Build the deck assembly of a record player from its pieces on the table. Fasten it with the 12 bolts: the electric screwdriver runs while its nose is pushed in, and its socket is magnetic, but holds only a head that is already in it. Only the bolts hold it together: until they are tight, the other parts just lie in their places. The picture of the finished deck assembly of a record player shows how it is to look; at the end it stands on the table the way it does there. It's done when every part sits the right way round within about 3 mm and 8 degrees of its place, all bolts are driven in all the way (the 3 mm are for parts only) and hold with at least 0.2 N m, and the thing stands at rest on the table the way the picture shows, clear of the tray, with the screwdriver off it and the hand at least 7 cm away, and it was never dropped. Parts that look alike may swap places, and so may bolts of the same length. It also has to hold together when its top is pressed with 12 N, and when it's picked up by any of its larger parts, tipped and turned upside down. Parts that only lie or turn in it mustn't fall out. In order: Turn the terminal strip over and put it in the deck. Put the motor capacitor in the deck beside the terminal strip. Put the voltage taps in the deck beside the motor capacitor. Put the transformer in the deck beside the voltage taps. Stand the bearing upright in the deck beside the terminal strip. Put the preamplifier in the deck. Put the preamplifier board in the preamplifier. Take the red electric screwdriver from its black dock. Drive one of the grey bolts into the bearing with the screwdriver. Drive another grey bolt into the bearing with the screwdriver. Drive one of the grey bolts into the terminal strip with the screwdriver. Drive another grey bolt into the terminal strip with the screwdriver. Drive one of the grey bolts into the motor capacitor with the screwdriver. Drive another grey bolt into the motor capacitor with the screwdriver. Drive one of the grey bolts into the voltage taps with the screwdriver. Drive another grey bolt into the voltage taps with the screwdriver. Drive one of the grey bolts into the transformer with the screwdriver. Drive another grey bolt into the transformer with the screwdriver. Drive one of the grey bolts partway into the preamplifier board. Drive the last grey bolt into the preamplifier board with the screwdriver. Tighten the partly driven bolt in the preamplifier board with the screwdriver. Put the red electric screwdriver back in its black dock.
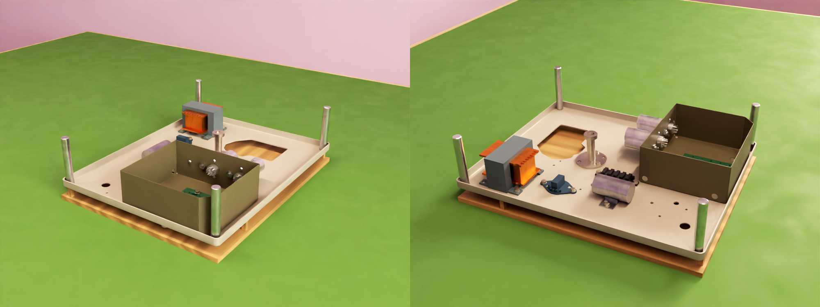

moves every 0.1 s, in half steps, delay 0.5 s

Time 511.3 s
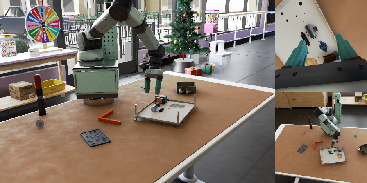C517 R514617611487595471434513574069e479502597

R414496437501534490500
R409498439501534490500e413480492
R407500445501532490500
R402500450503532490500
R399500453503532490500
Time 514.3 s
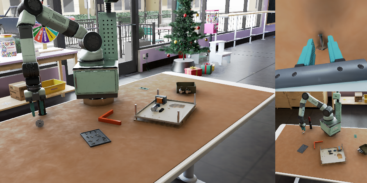C517 R370631573503600498590498543032e362500614

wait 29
R500504500
R500512500
R501524498
R501532498
R502534499
R502528499
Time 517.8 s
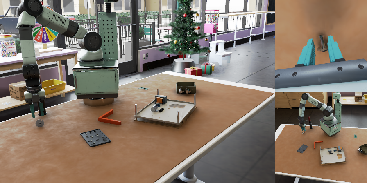C517 R369632573502600498591499542032e363501612

R501522498e494520490
R501516498
R500512500
hold
hold
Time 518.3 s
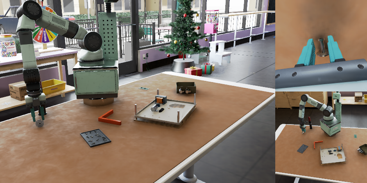C517 R370638573502600498591499542032e363506608

R499500502500500500468
hold
hold
hold
hold
